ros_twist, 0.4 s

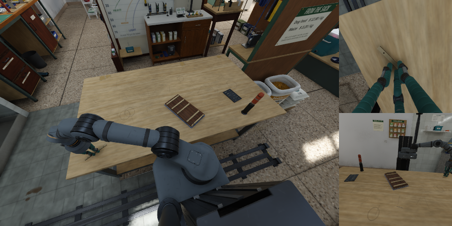R 356 571 18, 0 0 -100, 89 45 0, 18. Base. Camera 8 148 799, 54 -16 -83, -29 -96 0

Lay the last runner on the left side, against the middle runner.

twist: {linear: {x: -0.004, y: -0.051, z: 0.077}, angular: {x: 0.01, y: 0.03, z: 0.11}}
gripper: {position: 0.014}
cmd_vel: {linear: {x: 0.000, y: 0.000}, angular: {z: 0.000}}
